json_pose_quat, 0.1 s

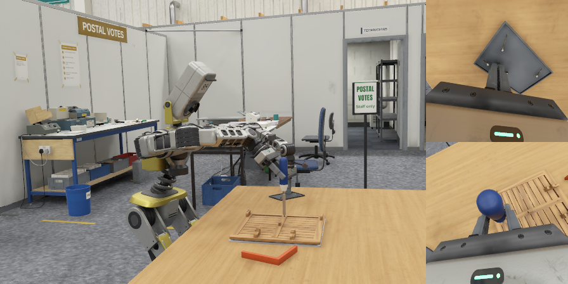R 574 -15 187, 70 8 -70, 11 -99 0, 33. L 402 395 18, 0 0 -100, 2 -100 0, 2. Base. Camera 1326 -1593 529, -56 82 -12, 83 56 -4
{"right": {"position": [0.574, -0.015, 0.187], "rotation": [0.023, -0.922, -0.052, -0.384], "gripper": 0.033}, "left": {"position": [0.402, 0.395, 0.018], "rotation": [0.002, -1.000, -0.010, 0.002], "gripper": 0.002}, "base": [0.000, 0.000, 0.000]}

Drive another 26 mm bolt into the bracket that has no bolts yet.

{"right": {"position": [0.573, -0.016, 0.184], "rotation": [0.024, -0.921, -0.052, -0.384], "gripper": 0.024}, "left": {"position": [0.404, 0.393, 0.027], "rotation": [-0.002, -1.000, -0.010, -0.001], "gripper": 0.005}}
